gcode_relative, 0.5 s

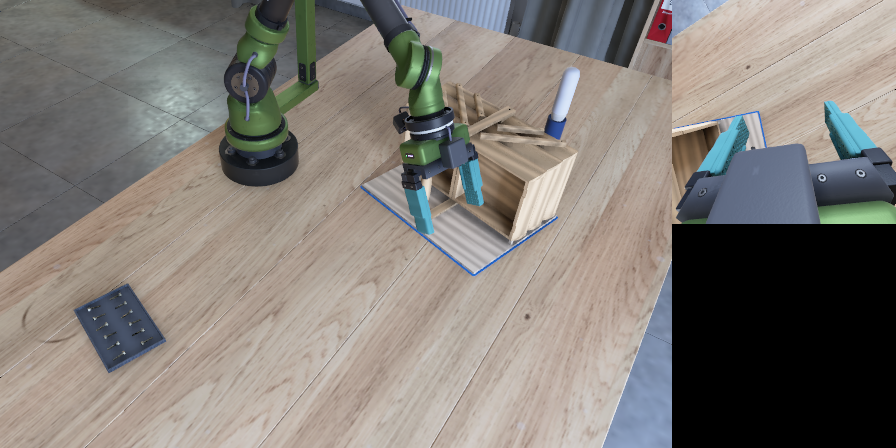R 487 -106 952, 43 -13 -89, -31 -95 -1, 94. Camera 708 -728 1533, -41 59 -69, 82 57 1

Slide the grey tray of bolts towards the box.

G91 G1 X-38.3 Y-103.5 Z-23.1 A1.2 B4.0 C-16.2 S93.6
